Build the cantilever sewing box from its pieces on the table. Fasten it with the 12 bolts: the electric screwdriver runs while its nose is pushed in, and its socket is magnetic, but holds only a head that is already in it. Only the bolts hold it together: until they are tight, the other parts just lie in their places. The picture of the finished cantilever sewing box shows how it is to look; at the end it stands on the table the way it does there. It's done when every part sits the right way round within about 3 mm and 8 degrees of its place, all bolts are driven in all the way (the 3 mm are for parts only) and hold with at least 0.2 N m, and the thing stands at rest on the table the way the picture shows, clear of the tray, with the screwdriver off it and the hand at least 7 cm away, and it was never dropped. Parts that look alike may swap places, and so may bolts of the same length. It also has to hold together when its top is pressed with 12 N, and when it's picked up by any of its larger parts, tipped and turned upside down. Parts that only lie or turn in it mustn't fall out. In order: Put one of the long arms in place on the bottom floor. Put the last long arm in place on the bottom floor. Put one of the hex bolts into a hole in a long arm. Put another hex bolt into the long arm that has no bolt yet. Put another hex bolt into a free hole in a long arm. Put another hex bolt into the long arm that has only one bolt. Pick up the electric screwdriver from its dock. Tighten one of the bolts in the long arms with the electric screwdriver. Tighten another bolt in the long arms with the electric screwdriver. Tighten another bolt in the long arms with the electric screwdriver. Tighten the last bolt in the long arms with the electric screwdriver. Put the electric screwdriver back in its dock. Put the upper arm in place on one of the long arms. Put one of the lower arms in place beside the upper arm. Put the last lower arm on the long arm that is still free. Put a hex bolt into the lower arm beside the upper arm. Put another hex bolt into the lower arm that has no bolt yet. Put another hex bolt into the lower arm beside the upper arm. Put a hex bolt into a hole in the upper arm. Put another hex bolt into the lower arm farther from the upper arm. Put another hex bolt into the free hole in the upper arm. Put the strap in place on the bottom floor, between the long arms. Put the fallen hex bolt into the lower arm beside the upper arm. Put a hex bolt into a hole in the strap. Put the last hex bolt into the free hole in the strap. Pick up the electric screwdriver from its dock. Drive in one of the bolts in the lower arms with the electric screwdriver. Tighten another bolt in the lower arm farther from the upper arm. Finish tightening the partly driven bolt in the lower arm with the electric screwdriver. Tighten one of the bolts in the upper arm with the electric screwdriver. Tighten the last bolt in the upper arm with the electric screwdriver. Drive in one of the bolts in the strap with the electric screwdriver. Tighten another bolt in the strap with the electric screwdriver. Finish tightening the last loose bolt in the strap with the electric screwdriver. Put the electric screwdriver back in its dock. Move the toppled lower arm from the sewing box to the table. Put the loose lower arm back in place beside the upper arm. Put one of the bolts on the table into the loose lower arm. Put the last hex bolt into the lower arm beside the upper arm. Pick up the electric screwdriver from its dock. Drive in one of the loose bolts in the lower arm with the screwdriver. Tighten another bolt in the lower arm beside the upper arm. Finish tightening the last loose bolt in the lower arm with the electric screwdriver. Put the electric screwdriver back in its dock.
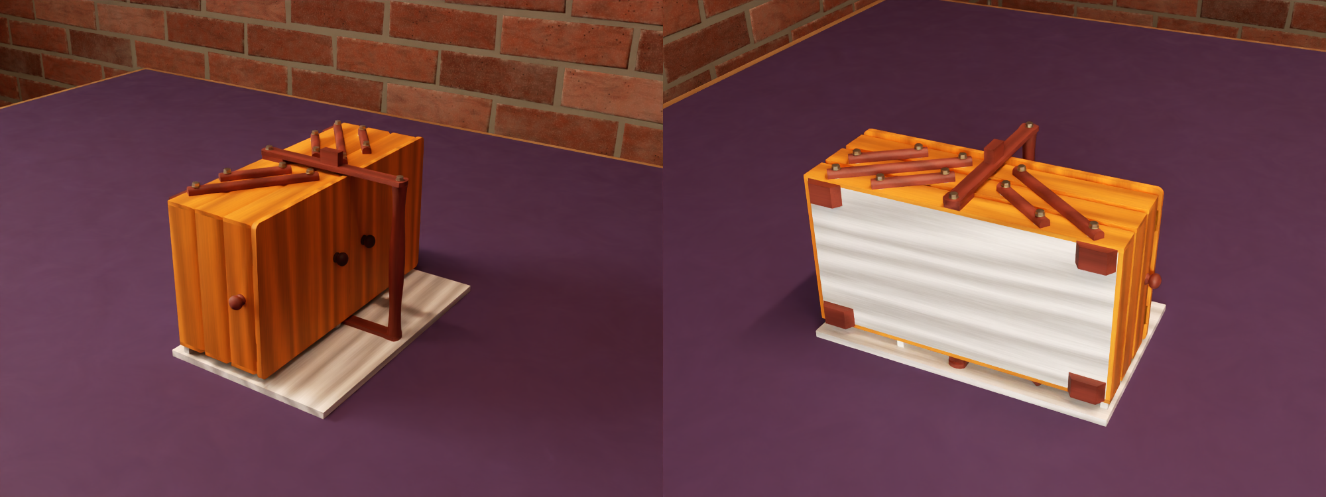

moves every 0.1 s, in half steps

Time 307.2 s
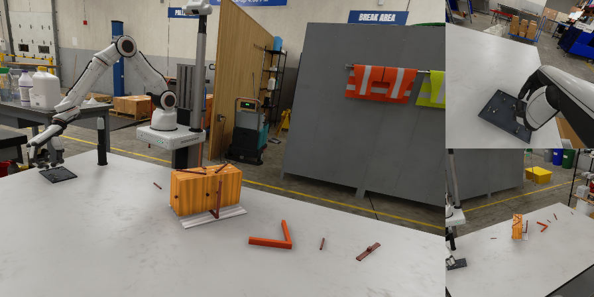C517 R325614501528594478449495414000t524553654i526581657m509562605r486557594l469555585e372481592

R503490488497466503500
R503494488497464503500
R505496489498464501500
R505498489500466500500
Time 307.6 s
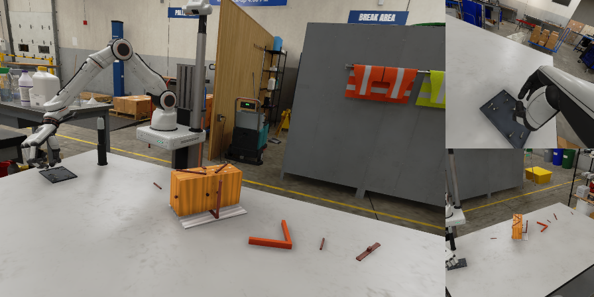C517 R326613498530594484471493405000t524553654i526581657m509562605r486557594l469555585e367486590

R505498489500466500500
R505500489500464500500
R504500491500464500500
R504502491502466501500
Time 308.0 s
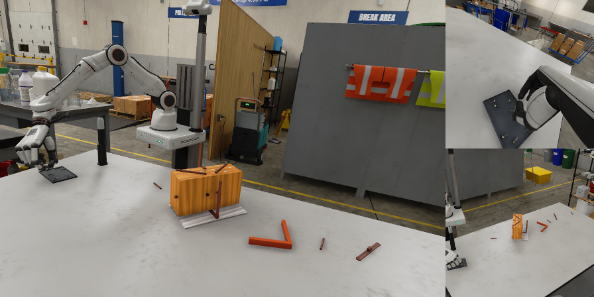C517 R328613496532594493498493400000t524553654i526581657m509562605r486557594l469555585e363493586

R504502491501466502500
R507502489501466502500
R507502489501466502500
R507504489501466502500
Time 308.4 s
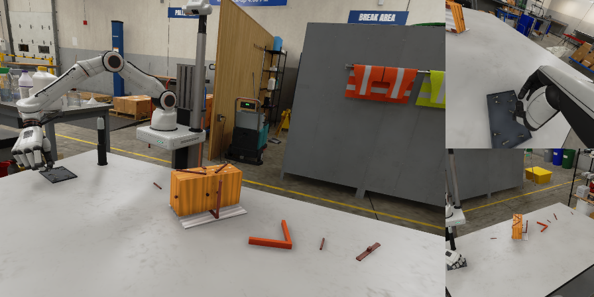C517 R329614494530595505528496404000t524553654i526581657m509562605r486557594l469555585e360501581

R504506491503466503500
R506506491503464505500
R508504492501466504500
R509504490501466504500
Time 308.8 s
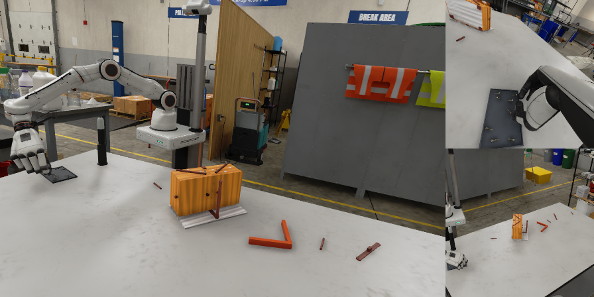C517 R330616492524596514553499415000t524553654i526581657m509562605r486557594l469555585e358511575

R511506490500466506500
R513510489498466506500
R511512490499470504500
R508512494499478504500
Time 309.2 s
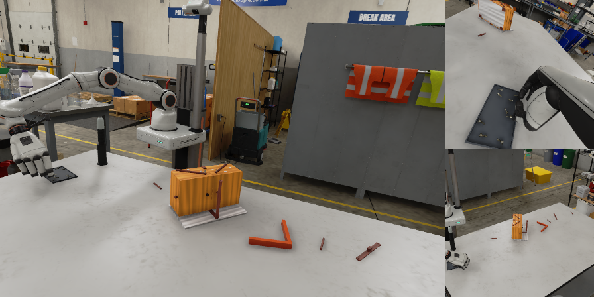C517 R332618490516597518573501431000t524553654i526581657m509562605r486557594l469555585e359521570

hold
R501498502500498500500
hold
hold
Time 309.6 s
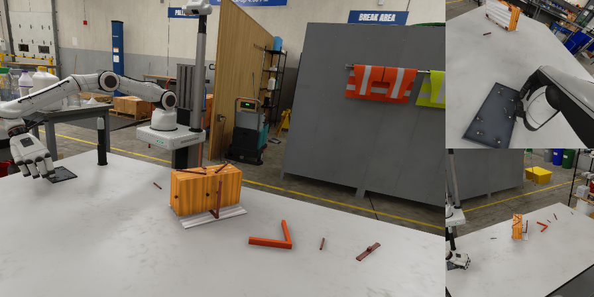C517 R332619490514597519576502435000t524553654i526581657m509562605r486557594l469555585e359523569

hold
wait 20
R503498503
R510500511501500502500
R516504519501502502500
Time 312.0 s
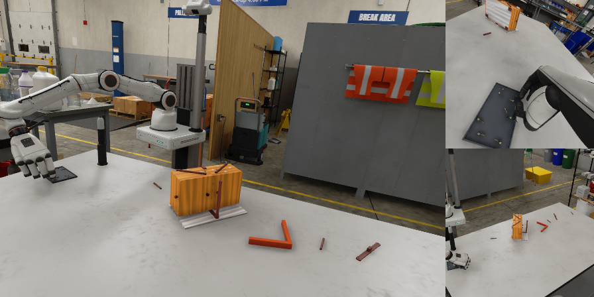C517 R333619491514597520575502434000t524553654i526581657m509562605r486557594l469555585e360521569

R516510519501502502500
R511512513
R504510507
R501506502
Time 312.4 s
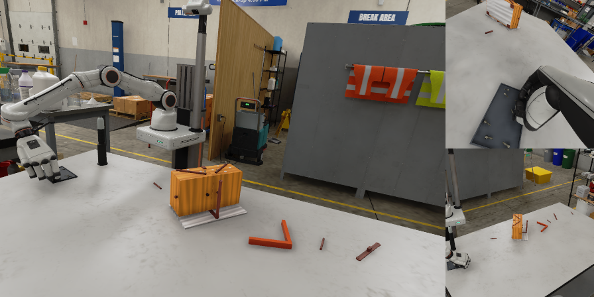C517 R335622493513597520575504434000t524553654i526581657m509562605r486557594l469555585e361517570

hold
hold
hold
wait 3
R501498502i499501501
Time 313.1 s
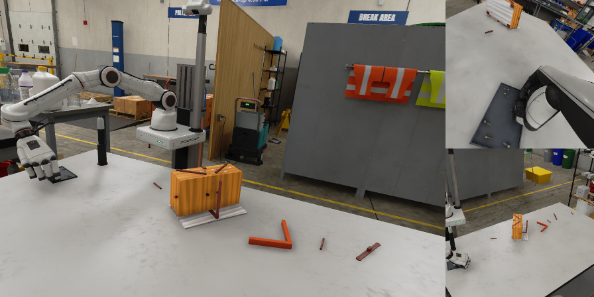C517 R335622493513597520575504434000t524553654i526580656m509562605r486557594l469555585e360517570

Rt500504500i500497501
Ri500496500
Rt500504500i500495500
Rt500504500i500495500
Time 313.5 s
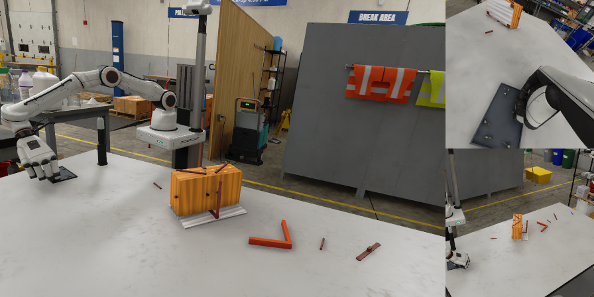C517 R335622494513597520575504434000t524556655i526578657m509562605r486557594l469555585e361517570

Rt500499500i500499500m500500499r500500499l501500499
R501496502i500500499m500500498r500500498l501500498
R505496505r500500497
R506496508t500502499i500499499m500500498
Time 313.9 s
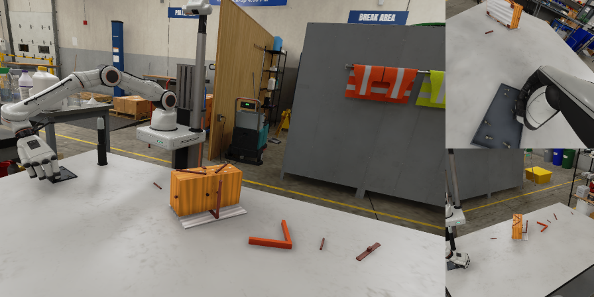C517 R335622494513597520575504434000t524555655i526577656m509562604r486557592l470555583e361516570

R506498508
R506498508l500501499
R508498510
R508498510
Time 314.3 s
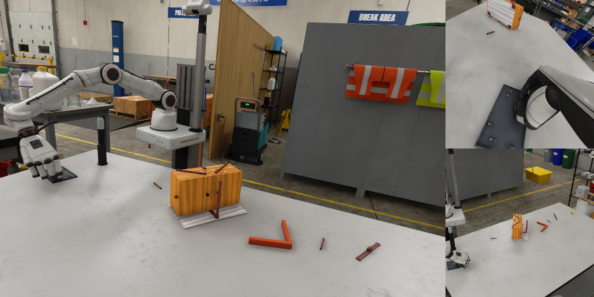C517 R337622495513597520575504434000t524556655i526577656m509562602r486557591l470556582e361514571

R506498508
R506498508
R506498508
hold
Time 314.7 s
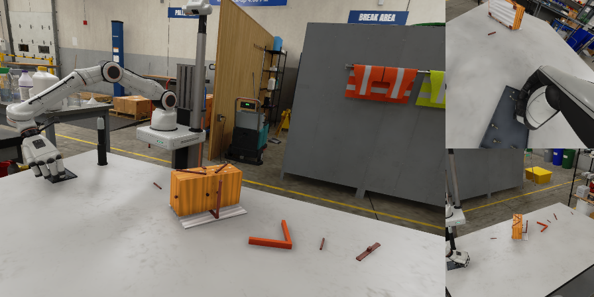C517 R338622497513597520575504434000t524556655i526577656m509562602r486557591l470556582e362512571

hold
hold
hold
hold
Rt500501500i500499500
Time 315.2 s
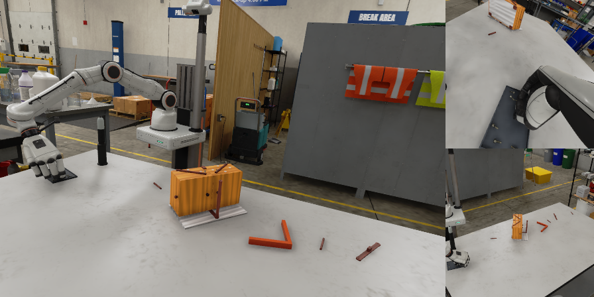C517 R338622497513597520575504434000t524556655i526577657m509562602r486557591l470556582e362512571

Rt500501500i500499500
Rt500499500i500501500
Rt500498500i500502500
Rt500497500i500503500
